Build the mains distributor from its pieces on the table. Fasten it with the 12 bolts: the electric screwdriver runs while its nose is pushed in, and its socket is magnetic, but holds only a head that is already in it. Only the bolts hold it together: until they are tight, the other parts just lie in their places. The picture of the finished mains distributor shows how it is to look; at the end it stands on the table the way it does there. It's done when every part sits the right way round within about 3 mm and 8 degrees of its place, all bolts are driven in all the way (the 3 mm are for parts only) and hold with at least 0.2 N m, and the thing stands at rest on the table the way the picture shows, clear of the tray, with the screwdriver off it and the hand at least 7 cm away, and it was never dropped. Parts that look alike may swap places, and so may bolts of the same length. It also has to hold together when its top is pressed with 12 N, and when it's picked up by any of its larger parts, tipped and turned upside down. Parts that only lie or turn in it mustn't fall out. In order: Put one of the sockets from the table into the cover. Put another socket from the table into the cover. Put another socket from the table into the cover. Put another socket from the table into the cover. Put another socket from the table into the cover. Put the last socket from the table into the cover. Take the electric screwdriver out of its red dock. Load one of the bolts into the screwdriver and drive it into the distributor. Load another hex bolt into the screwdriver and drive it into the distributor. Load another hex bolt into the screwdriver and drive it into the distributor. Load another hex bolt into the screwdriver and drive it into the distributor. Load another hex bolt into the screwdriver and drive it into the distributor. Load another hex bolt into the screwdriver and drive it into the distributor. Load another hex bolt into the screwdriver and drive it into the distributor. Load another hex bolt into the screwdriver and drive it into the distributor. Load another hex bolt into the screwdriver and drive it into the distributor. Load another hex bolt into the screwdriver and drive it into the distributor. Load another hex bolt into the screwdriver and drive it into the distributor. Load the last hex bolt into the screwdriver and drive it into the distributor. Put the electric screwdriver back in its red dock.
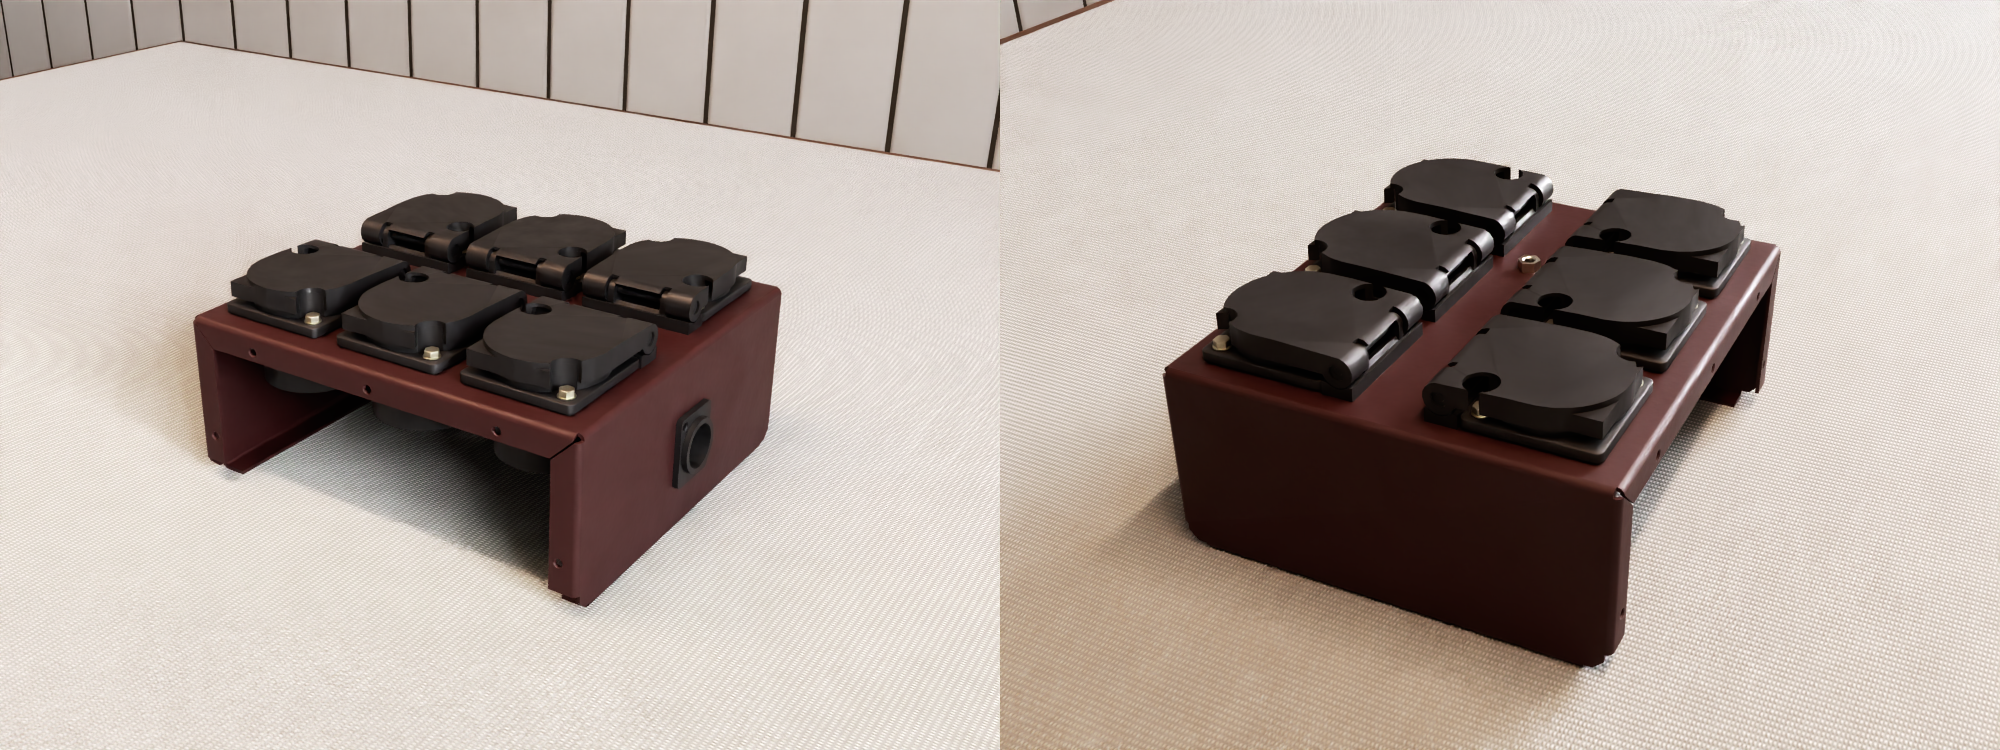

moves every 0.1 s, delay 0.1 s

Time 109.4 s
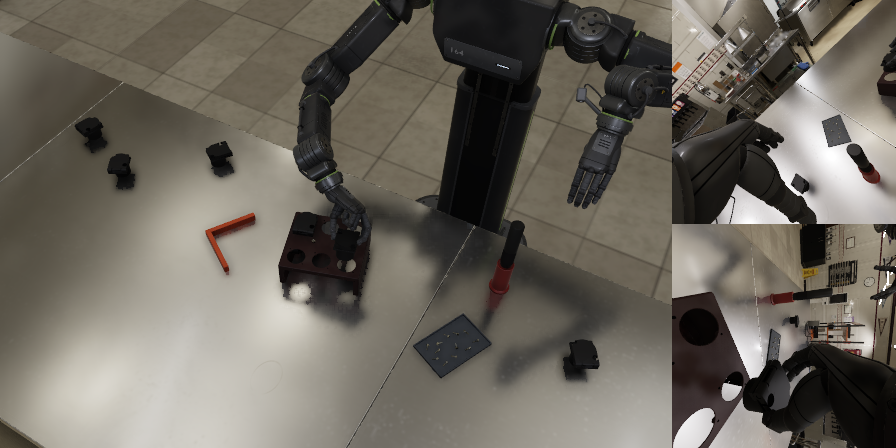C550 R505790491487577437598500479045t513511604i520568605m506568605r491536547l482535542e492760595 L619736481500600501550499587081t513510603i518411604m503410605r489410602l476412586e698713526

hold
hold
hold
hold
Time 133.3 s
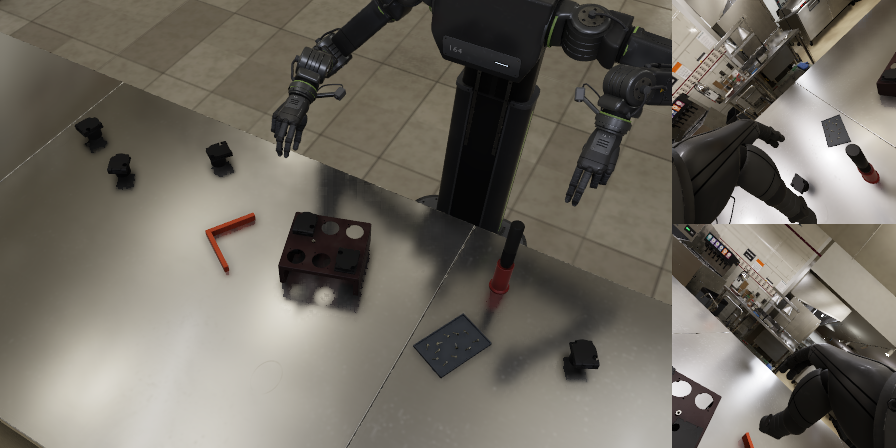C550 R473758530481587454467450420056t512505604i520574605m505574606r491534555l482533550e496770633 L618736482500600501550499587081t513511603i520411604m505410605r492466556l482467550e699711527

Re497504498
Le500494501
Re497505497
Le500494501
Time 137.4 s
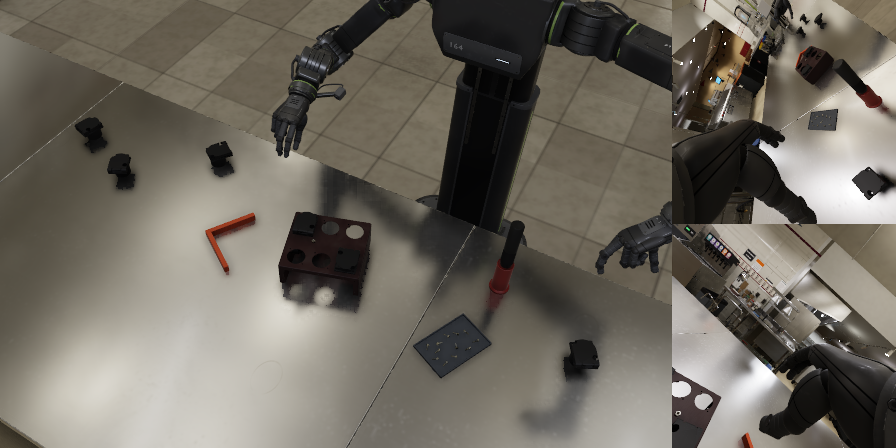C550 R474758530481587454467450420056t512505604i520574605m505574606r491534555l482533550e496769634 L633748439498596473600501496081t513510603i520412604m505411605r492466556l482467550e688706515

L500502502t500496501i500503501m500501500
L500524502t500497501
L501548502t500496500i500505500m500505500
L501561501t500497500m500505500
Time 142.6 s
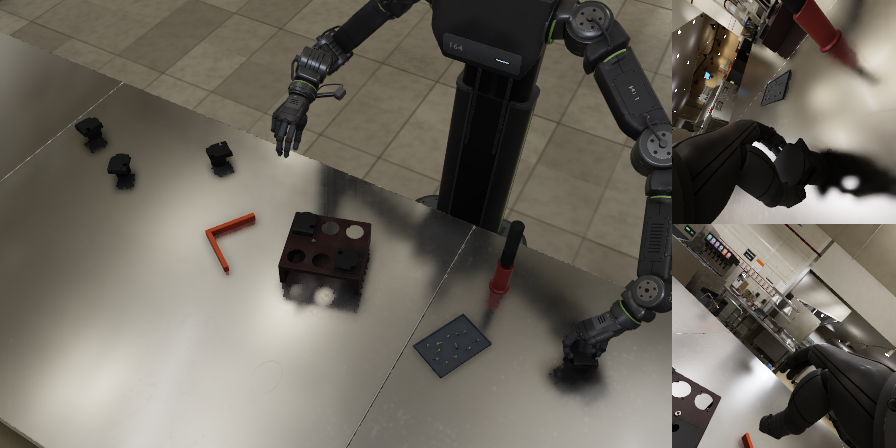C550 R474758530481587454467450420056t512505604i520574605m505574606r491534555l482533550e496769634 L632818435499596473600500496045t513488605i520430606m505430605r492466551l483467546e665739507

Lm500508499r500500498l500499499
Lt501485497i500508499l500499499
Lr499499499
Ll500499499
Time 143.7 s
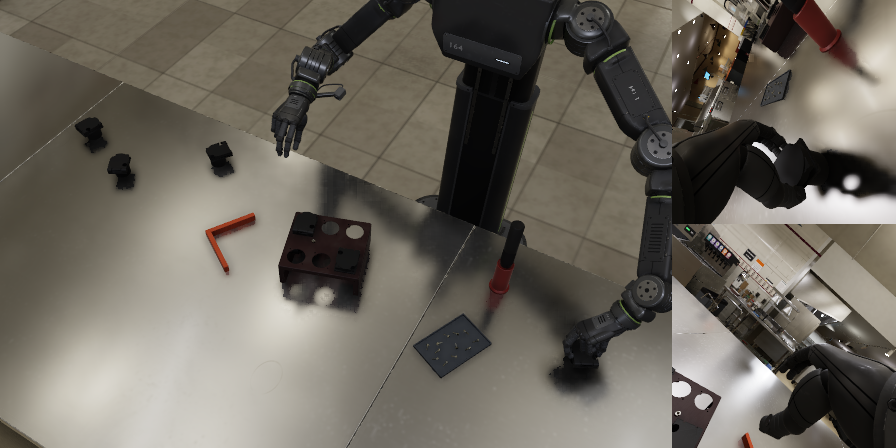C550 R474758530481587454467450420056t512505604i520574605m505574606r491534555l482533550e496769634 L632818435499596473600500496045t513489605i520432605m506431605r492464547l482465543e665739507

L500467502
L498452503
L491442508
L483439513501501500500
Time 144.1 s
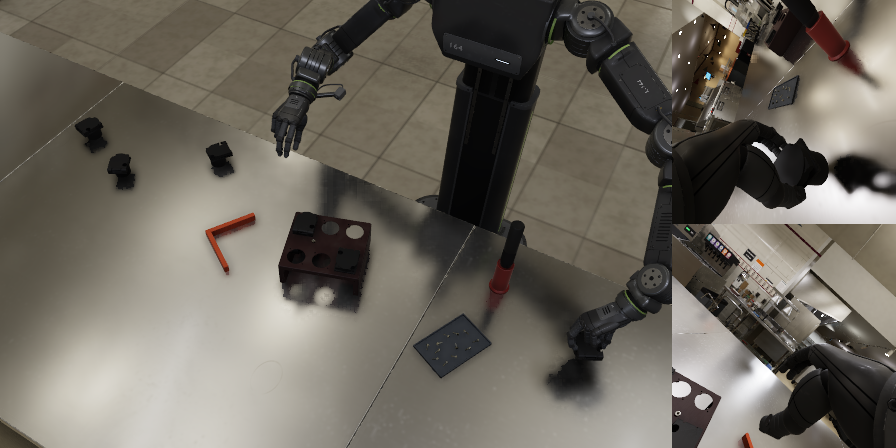C550 R474758530481587454467450420056t512505604i520574605m505574606r491534555l482533550e496769634 L632807435499596473600500496045t513489605i520432605m506431605r492464547l482465543e671733507

L471444520
L460452525502502501500
L451464530503502501500
L444474533503502500500
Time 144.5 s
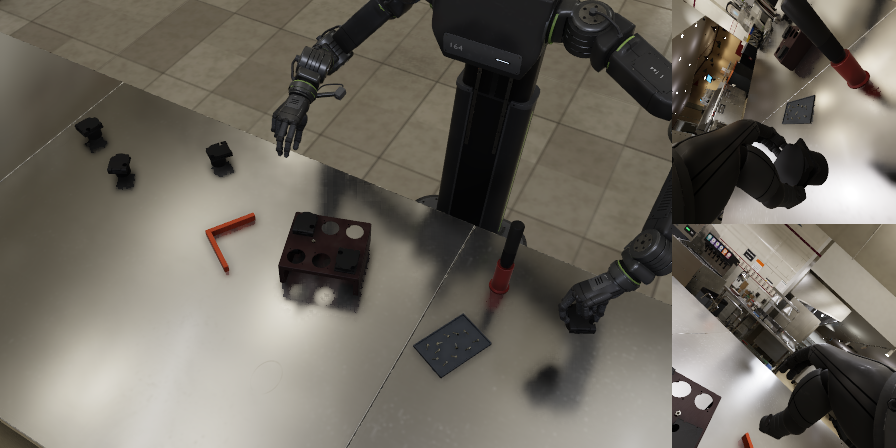C550 R474758530481587454467450420056t512505604i520574605m505574606r491534555l482533550e496769634 L622790441499596474600500495045t513489605i520432605m506431605r492464547l482465543e679722510

L441483535503502500500t502484498
L440486536503503500500m499508498e486493490
L441488537
L441489538503503500500
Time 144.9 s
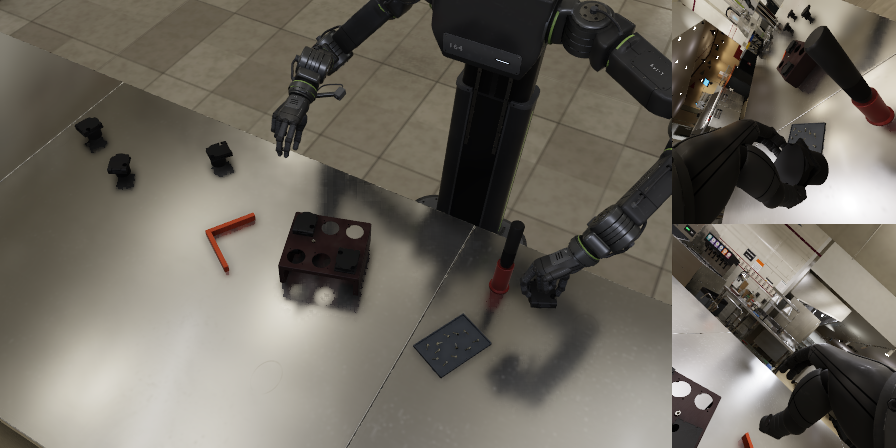C550 R474758530481587454467450420056t512505604i520574605m505574606r491534555l482533550e496769634 L603784453499597477600499492045t514489605i520432605m505431605r492464547l482465543e678719508

L441491538t500484498
L440492538503503500500e469495485
L440493538m500507499
L442495539503503501500
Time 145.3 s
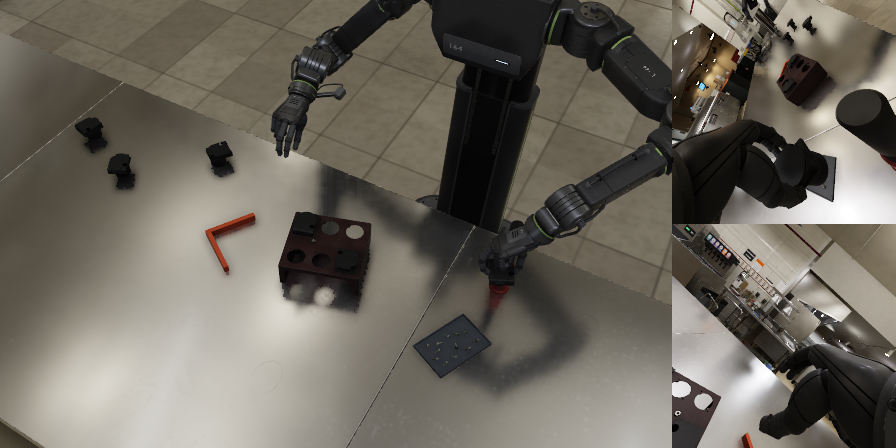C550 R473758530481587454467450420056t512505604i520574605m505574606r491534555l482533550e496769634 L583781465499598480599499489045t514489605i520432605m505432605r492464547l482465543e670718504

L442497539503503501500
L442497538e456498487
Re498502498 L441498538502503500500
L442498538502502500500
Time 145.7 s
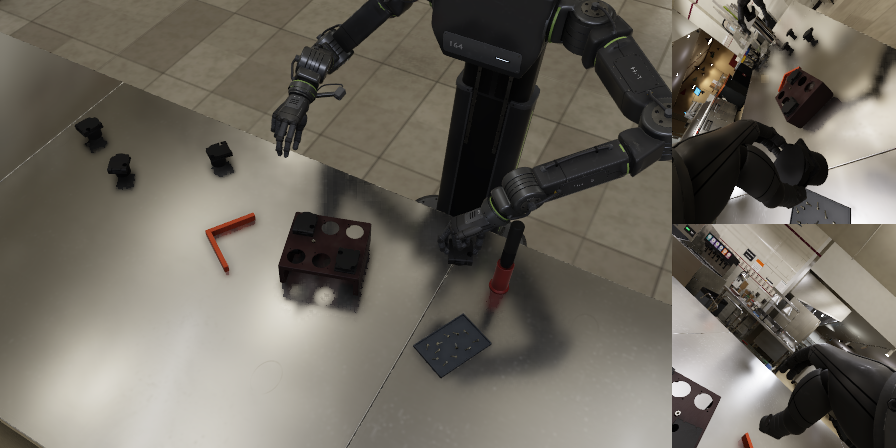C550 R473758530481587454467450420056t512505604i520574605m505574606r491534555l482533550e497768634 L563780477498599483599499487045t513489605i520432605m505431605r492464547l482465543e658717499

L442499539502503500500e448501493
L443500538502502500500
L444501538502503500500
L445502537502502500500
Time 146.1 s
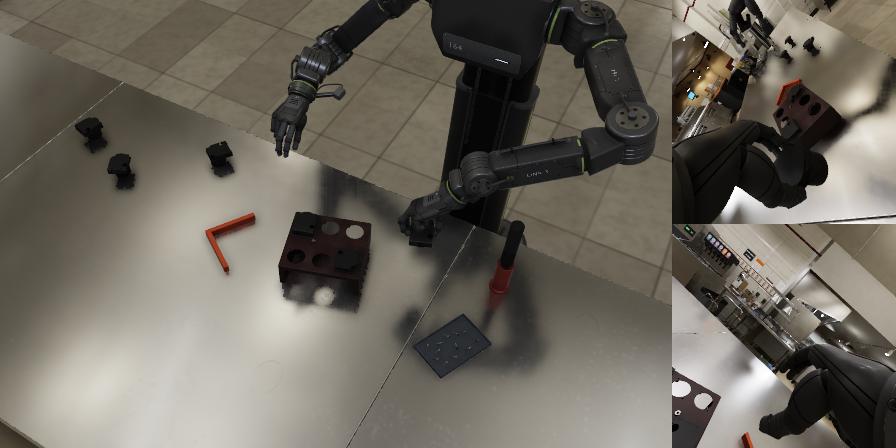C550 R473758530481587454467450420056t512505604i520574605m505574606r491534555l482533550e496768634 L544781490499599485599499484045t513489605i520432605m505431605r492464547l482465543e641717496

L444501537502502501500e443505507
Re500500499 L442502537503502501500
L442504536503503501500
L444508535e442511519
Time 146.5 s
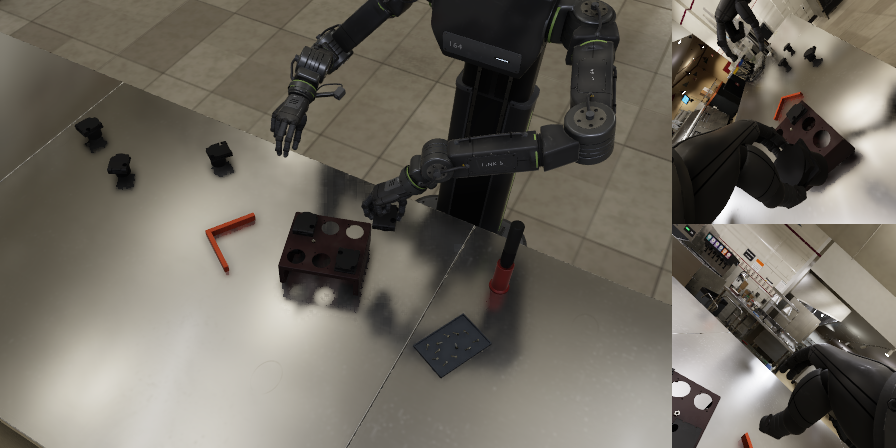C550 R473758530481587454467450420056t512505604i520574605m505574606r491534555l482533550e497768634 L524781502499599489598499481045t513489605i520432605m505431605r492464547l482465543e622718498

L456518528501502500500
L474532518t500484497
L491539508
L500535502500500501500
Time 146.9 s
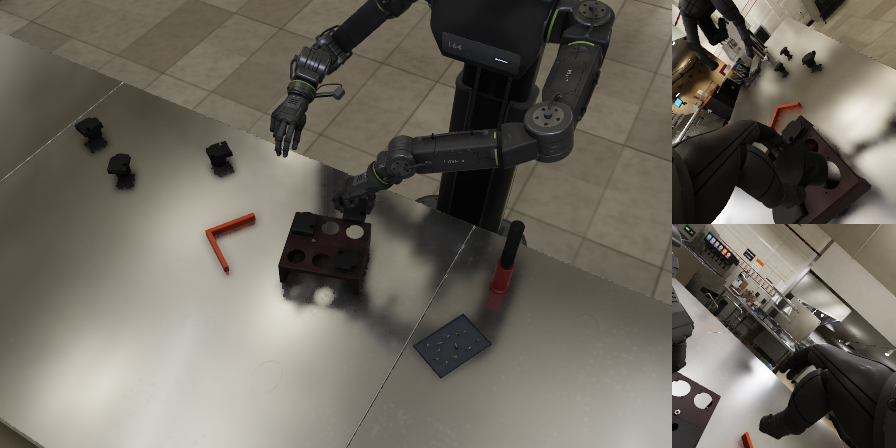C550 R473759530481587454467450420056t512505604i520574605m505574606r491534555l482533550e497768634 L510789511499600490598499479045t513489605i520432605m505431605r492464547l482465543e605723504

L502524499t500485498m500508498
L502512500
hold
Lt501484498i499507500
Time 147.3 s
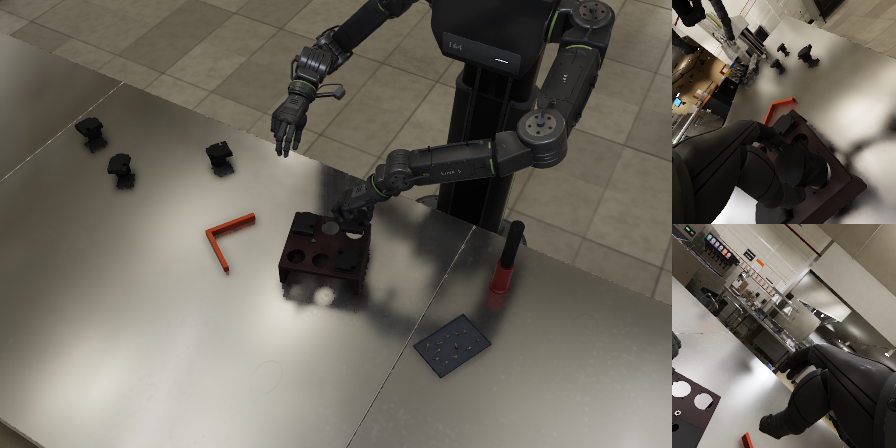C550 R473758530481587454467450420056t512505604i520574605m505574606r491534555l482533550e497768634 L510797511498600491598500479045t513489604i520432605m505432605r492464547l482465543e604729506

hold
hold
hold
hold
hold
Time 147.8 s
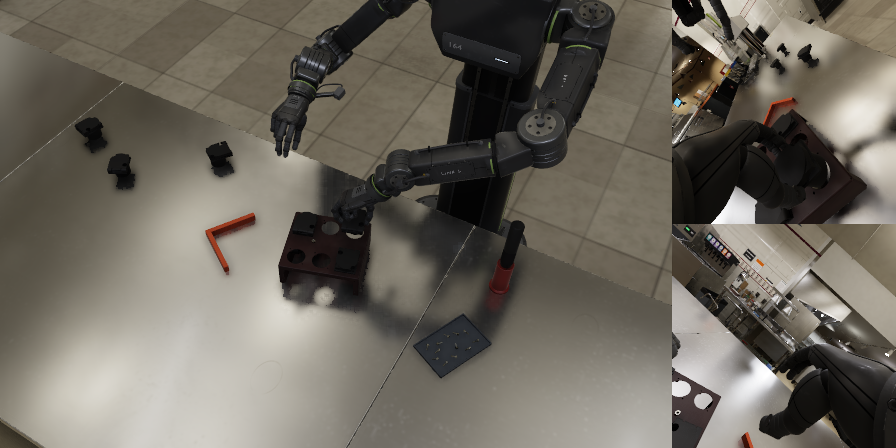C550 R473758530481587454467450420056t512505604i520574605m505574606r491534555l482533550e497768634 L510797511498600490598500479045t513489604i520432606m505432605r492464547l482465543e604729506

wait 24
L501501500501500501500
L502503499502500502500
L502505498503500503500
L502506498503499503500
L501505499502499503500
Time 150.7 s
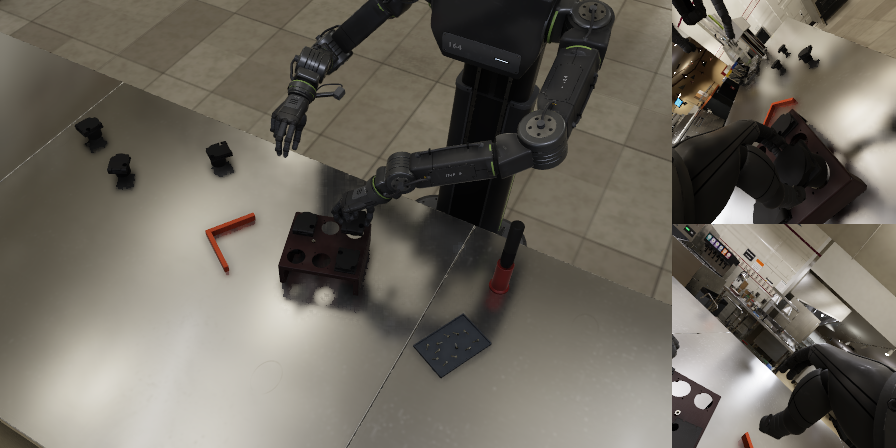C550 R473758530481587454467450420056t512505604i520574605m505574606r491534555l482533550e497768634 L510798510497600492598501479045t513489604i520432606m505432605r492464547l482465543e604730506

L501504500
L501502500
L501501499
L501500498
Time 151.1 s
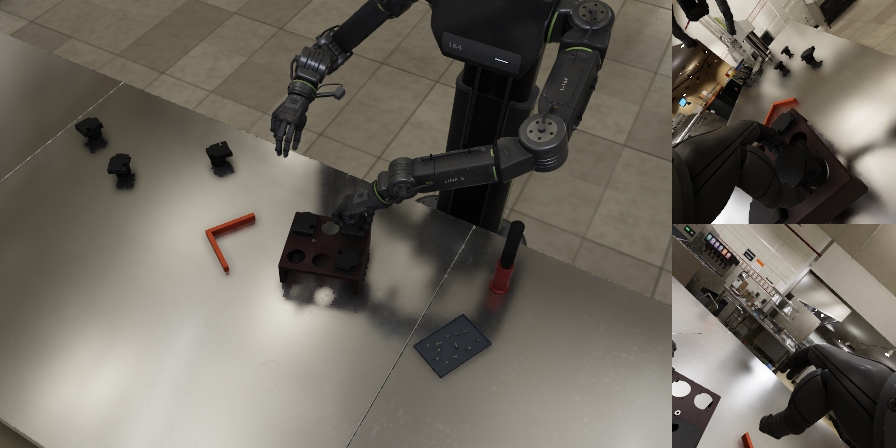C550 R473758530481587454467450420056t512505604i520574605m505574606r491534555l482533550e497768634 L510800510495600494598504480045t513489604i520432606m505432605r492464547l482465543e605732507

L501500497
L501500499499500501500
L502500501497500501500e498496499
L502501503495500501500
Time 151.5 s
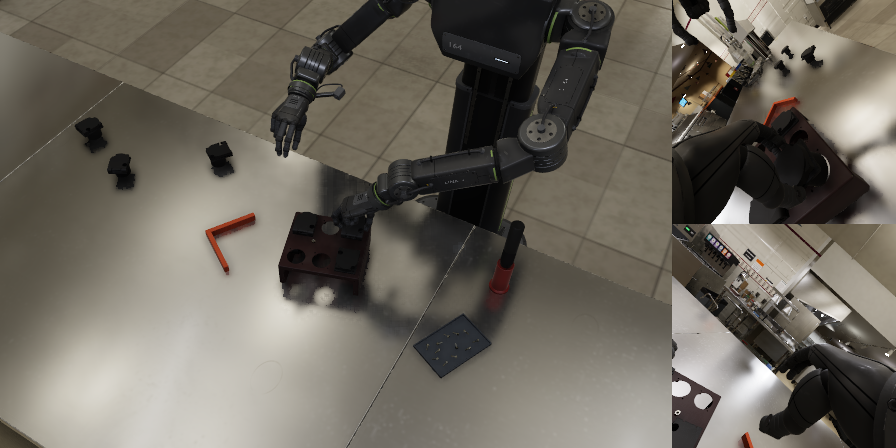C550 R473758530481587454467450420056t512505604i520574605m505574606r491534555l482533550e497768634 L510800509494600494598504480045t513489604i520432606m505432605r492464547l482465543e605733507

L502501504493500501500
L502502505492500502500t501484498
L502502505491500502500
L503504505492500502500
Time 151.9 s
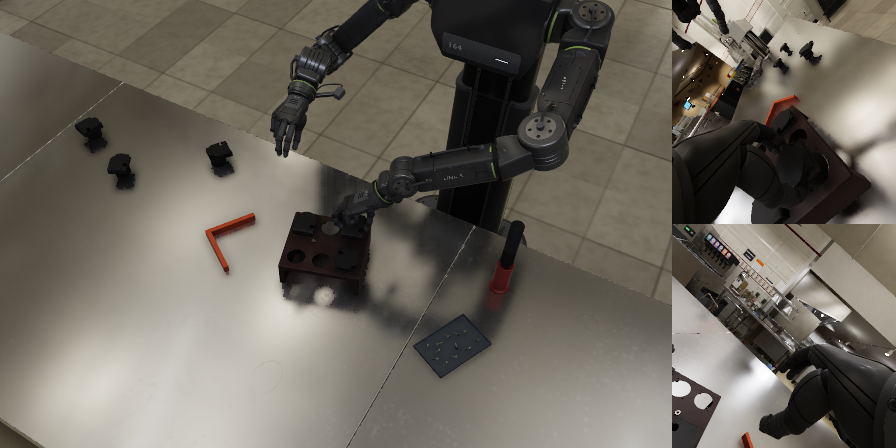C550 R473758530481587454467450420056t512505604i520574605m505574606r491534555l482533550e496769634 L510801510493599487598504479045t513489604i520432606m505432605r492464547l482465543e605731506

L503505506493501502500
L502507505495501501500
L502508505t503485498i499507499
L501499501500500500500t505485498
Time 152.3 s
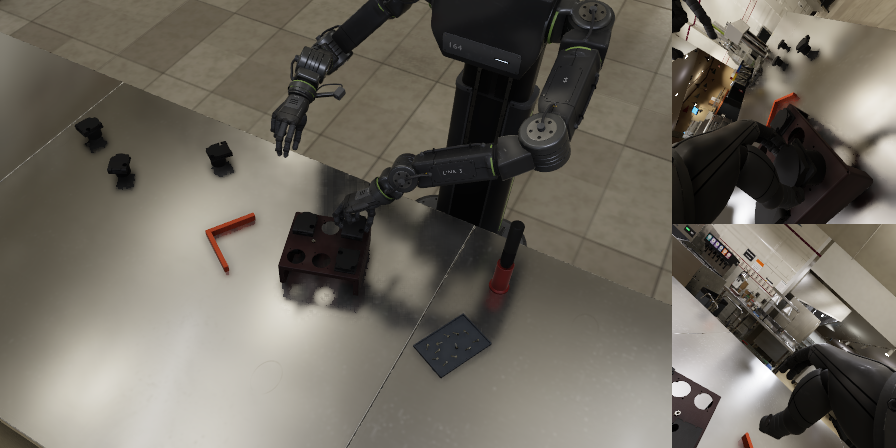C550 R473758530481587454467450420056t512505604i520574605m505574606r491534555l482533550e496768634 L510802510491597479598505479045t511489604i519432606m505431605r492464547l482465543e605732506

L501497501
hold
Lt503485498
hold
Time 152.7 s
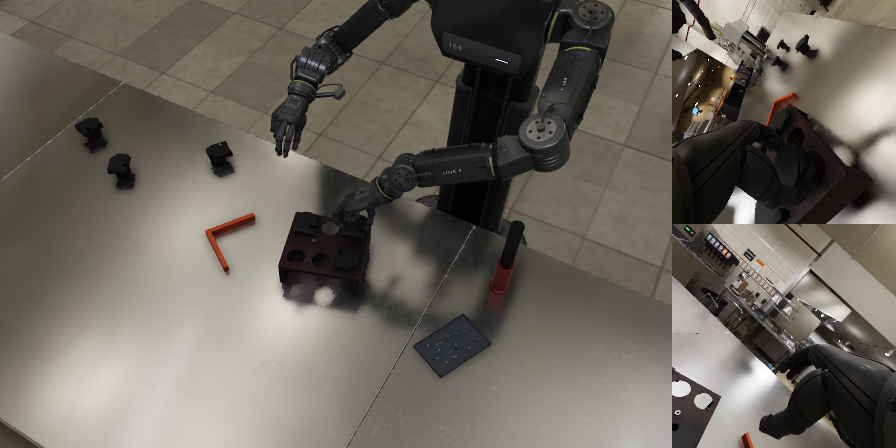C550 R473759530481587454467450420056t512505604i520574605m505574606r491534555l482533550e496769634 L510802511491597478598504479045t513490604i519432605m505432604r492464547l482465543e605732506

hold
Lt502485498
hold
hold
hold
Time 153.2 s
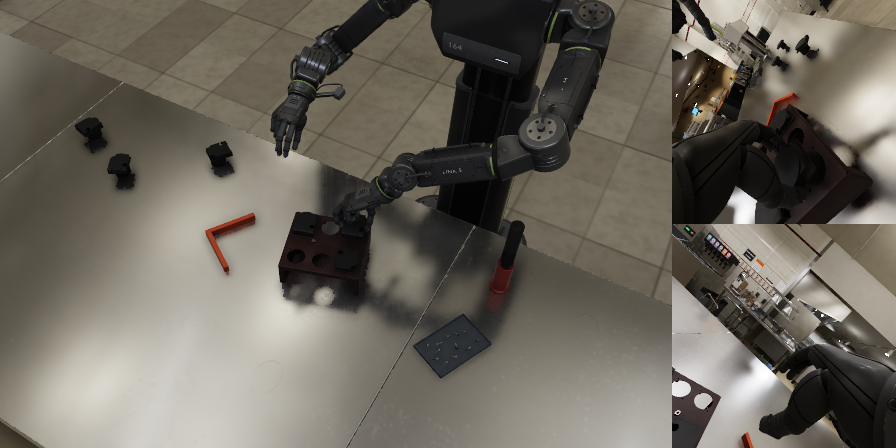C550 R473758530481587454467450420056t512505604i520574605m505574606r491534555l482533550e496768634 L510801511491597479598504479045t513490604i519432605m505432604r492464547l482465543e605732506

hold
hold
hold
hold
Lt501485498
hold
hold
hold
Li500507499
hold
hold
hold
hold
hold
Lt502485498
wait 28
L502499501
L502497502499500500500
L502495503
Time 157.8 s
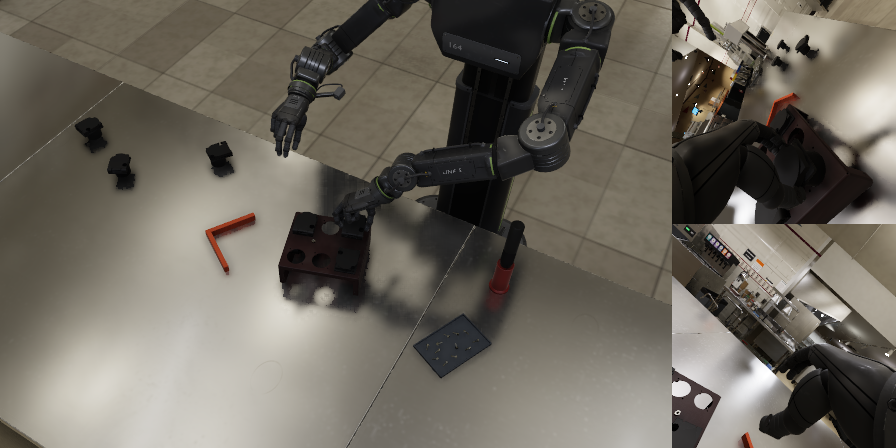C550 R473758530481587454467450420056t512505604i520574605m505574606r491534555l482533550e496768634 L510801511491597479598505479045t512490604i519432605m505432604r492464547l482465543e605732506

L502493502
L502492501
L502494500501500500500t501484498
L501498500503501500500
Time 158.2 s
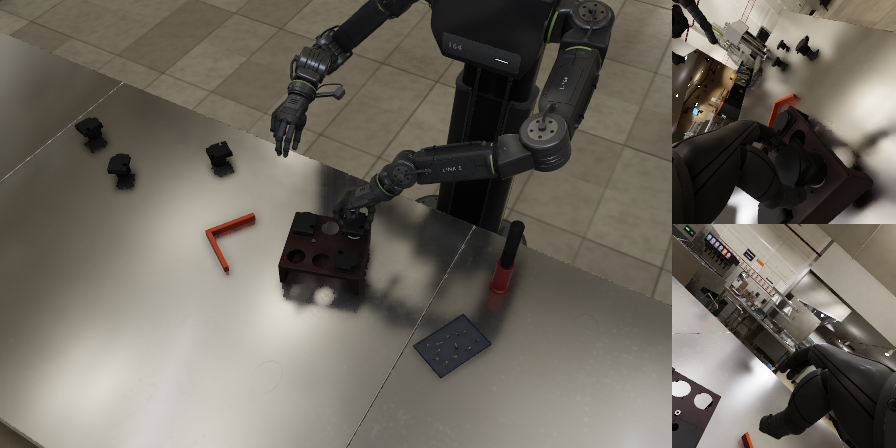C550 R473758530481587454467450420056t512505604i520574605m505574606r491534555l482533550e496769634 L510800511491597478598504479045t513490604i519432605m505432604r492464547l482465543e606731506

L501502500
L501503500
L501503500501500500500t501485498
L501501499
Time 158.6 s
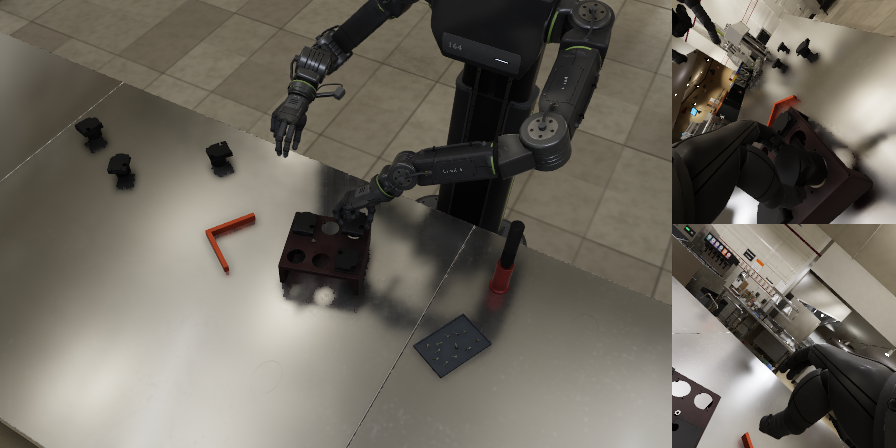C550 R473758530481587454467450420056t512505604i520574605m505574606r491534555l482533550e496769634 L510800511491598480597505478045t513489604i519432605m505432604r492464547l482465543e606731506

L501500498
L501500498i501507499
L501500499499500500500t500484498
L501501501497500500500
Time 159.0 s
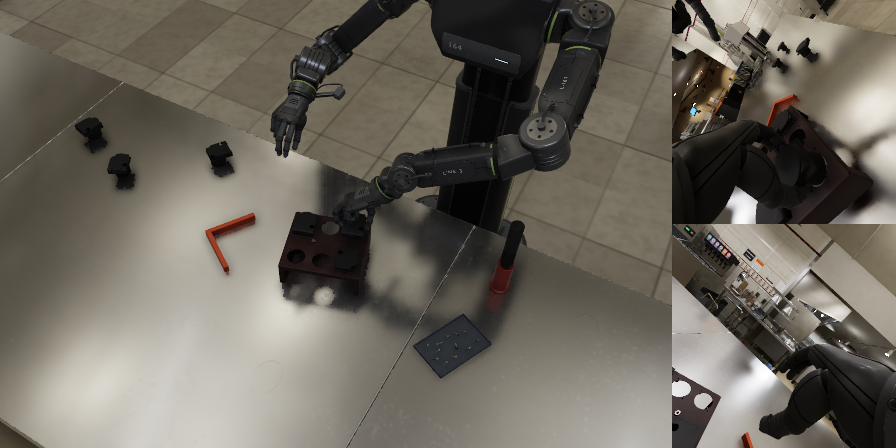C550 R473758530481587454467450420056t512505604i520574605m505574606r491534555l482533550e496769634 L510801510491598481597505478045t513490604i519432605m505432604r492464547l482465543e605731506

L502501503495500501500
L502502504493500502500
L502502505492500502500t501485498
L502503505491500502500
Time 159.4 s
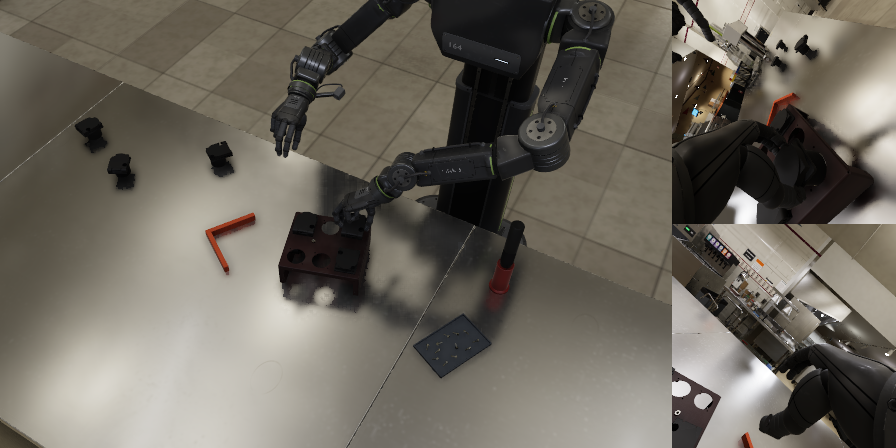C550 R473758530481587454467450420056t512505604i520574605m505574606r491534555l482533550e496769634 L510801511490597476597504478045t512489604i520432605m506432604r492464547l482465543e605732506

L503504505491500502500t502485498i499506500
L503505504492500502500
L502506503t502484498
L502506502497500501500i499507499
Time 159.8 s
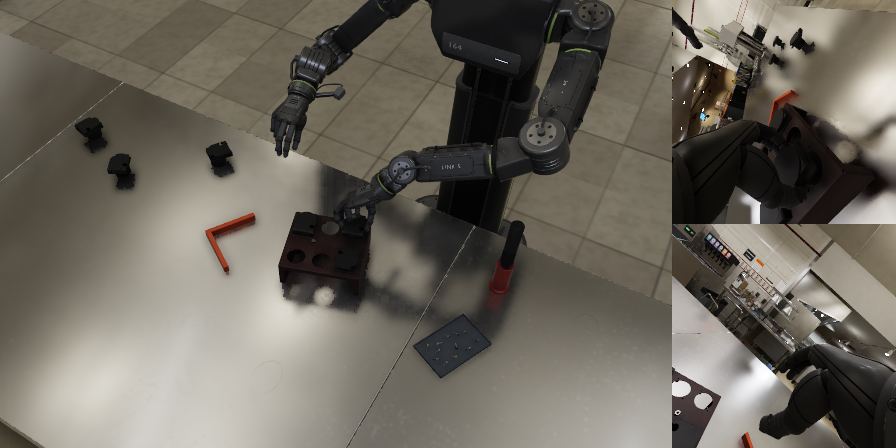C550 R473758530481587454467450420056t512505604i520574605m505574606r491534555l482533550e496769634 L510803512488594467597504477045t513489604i520432605m506432604r492464547l482465543e606735507

L502506502t501484498e498503502
L502506502t500485498
L501507501
L501507501
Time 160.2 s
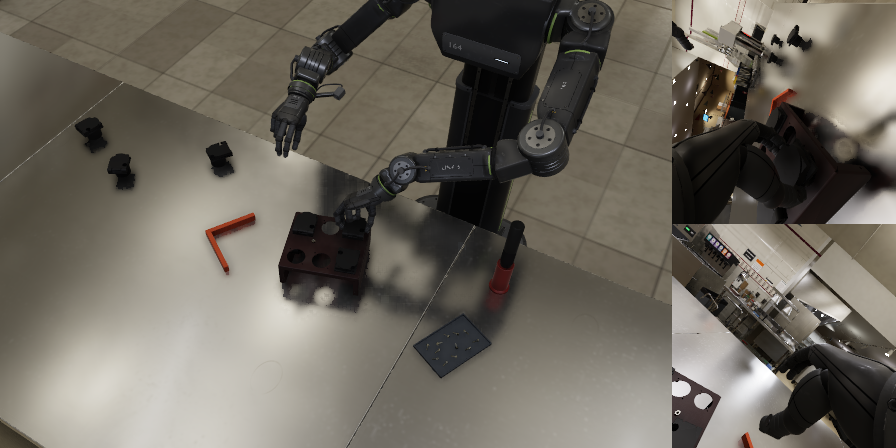C550 R473758530481587454467450420056t512505604i520574605m505574606r491534555l482533550e496769634 L511805512488593464597504477045t513489604i519432605m505432604r492464547l482465543e606737508

L501506501
L502505501
L501504501
Lt502485498
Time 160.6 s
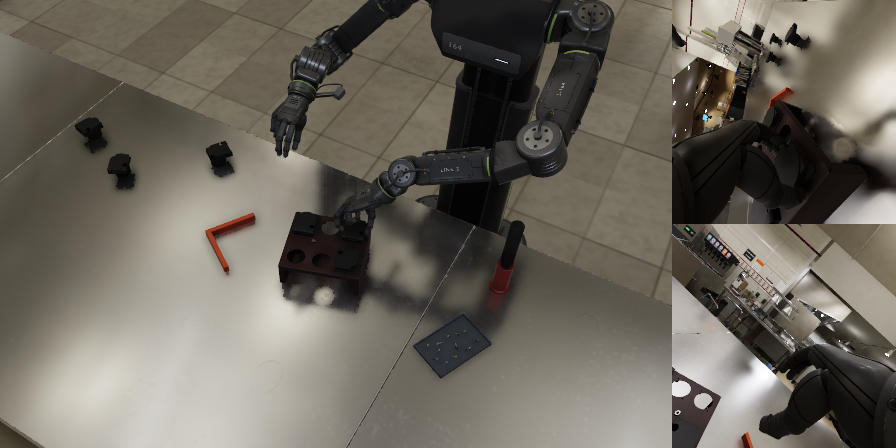C550 R473758530481587454467450420056t512505604i520574605m505574606r491534555l482533550e496769634 L510807512488593464597504477045t512489604i519432605m505432604r492464547l482465543e606738508

hold
Li501506500
hold
L502502500
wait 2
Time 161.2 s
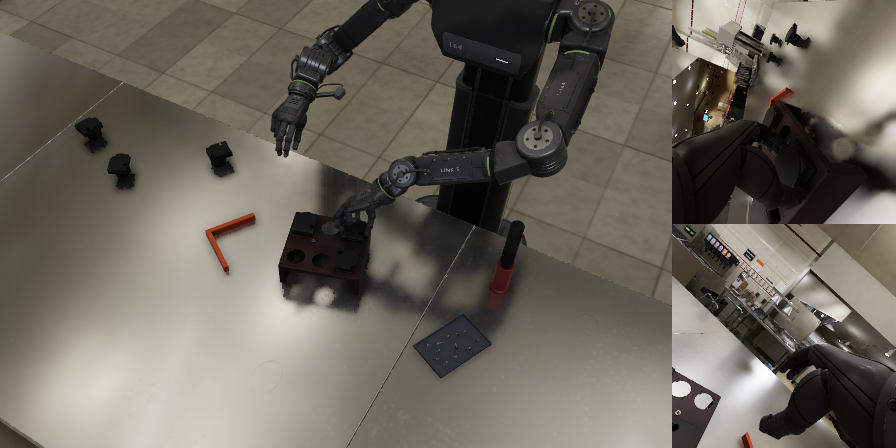C550 R473758530481587454467450420056t512505604i520574605m505574606r491534555l482533550e496769634 L510807512487593464597505477045t512489604i519432605m505432604r492464547l482465543e606739509

hold
hold
hold
hold
Lt503485498
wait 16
Lt504485498
hold
hold
hold
hold
hold
L501503500501499499500
hold
L501503500502499499500
L501503500502499499500
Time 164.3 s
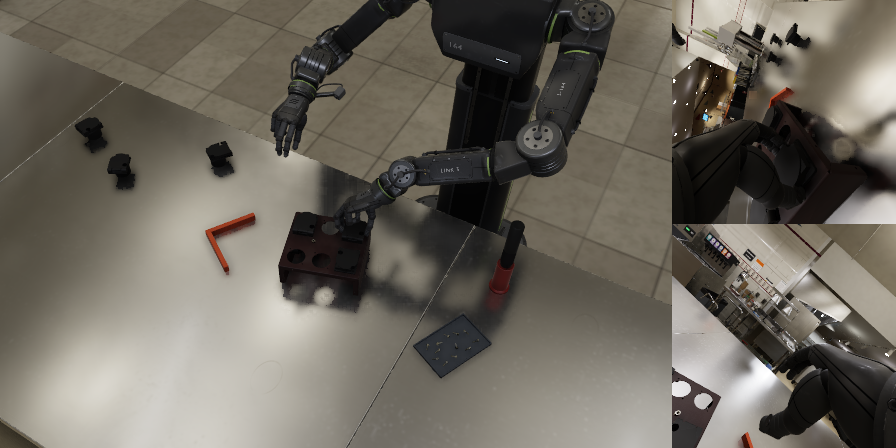C550 R473758530481587454467450420056t512505604i520574605m505574606r491534555l482533550e496769634 L510807512488593465597504478045t512489604i520432605m505432604r492464547l482465543e606738509

hold
Lt503489499i500504500m499505499
Lt501497500i500501500m500501500
Lt500501500i500499500m500499500
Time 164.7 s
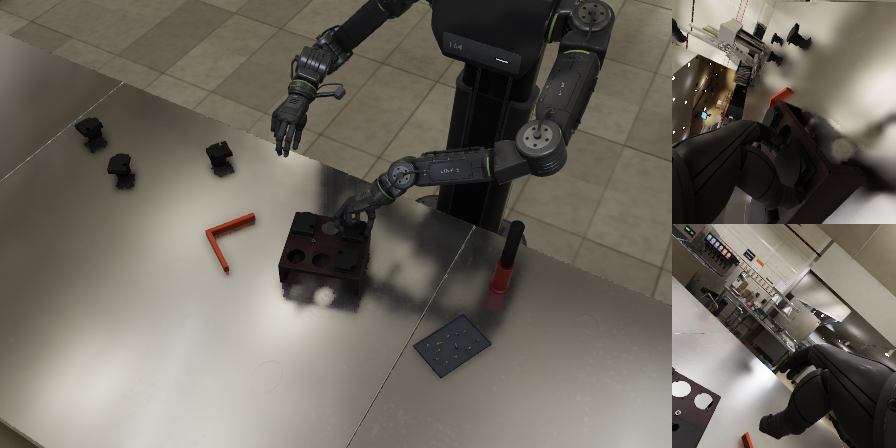C550 R473758530481587454467450420056t512505604i520574605m505574606r491534555l482533550e496769634 L510807512488594467598504478045t512490604i520432605m505432604r492464547l482465543e605738509

Lt500501500i500498500m500499500
Lt501501500i500497500m500498500
Lt501502500i501496500m500497500
Lt501504500i501493500m500496500
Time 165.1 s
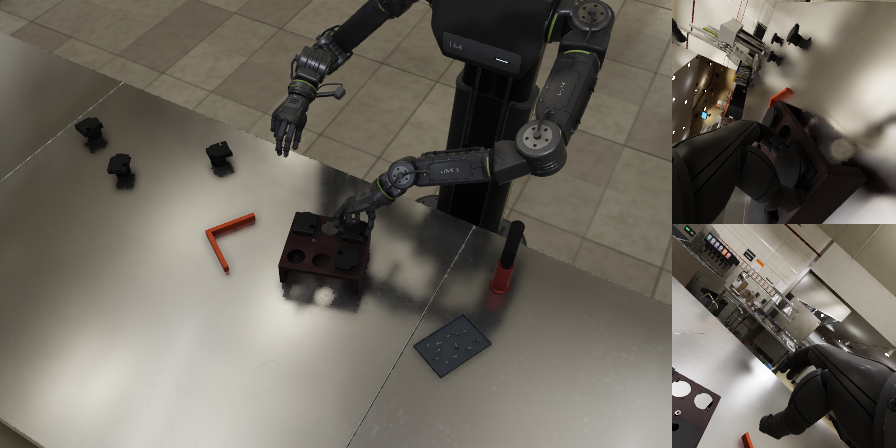C550 R473758530481587454467450420056t512505604i520574605m505574606r491534555l482533550e496769634 L510808512488594467598505478048t512492604i519432605m505430605r492464547l482465543e605738509

Lt500503500i501493501m500498500
Li501492501
Li502492501
hold
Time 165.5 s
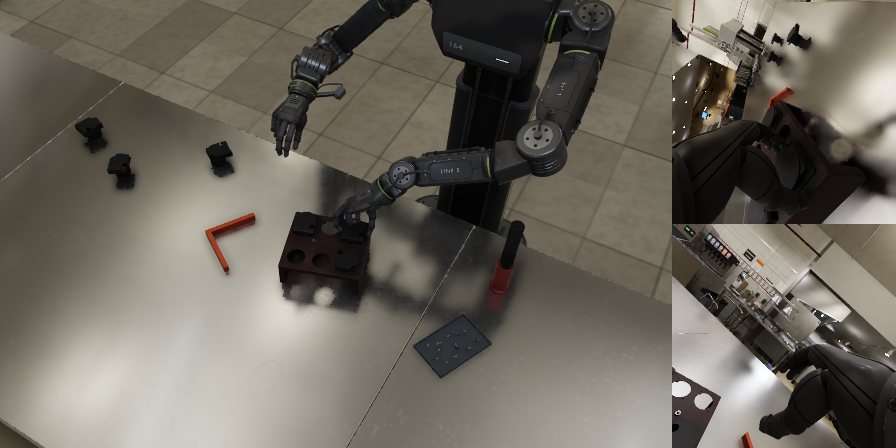C550 R473758530481587454467450420056t512505604i520574605m505574606r491534555l482533550e496769634 L511808512488594467598505479055t512495604i519428606m505427605r492464547l482465543e606738509

Li502494500
Li502494499
L501503501
hold
Li502497500
Li501501500
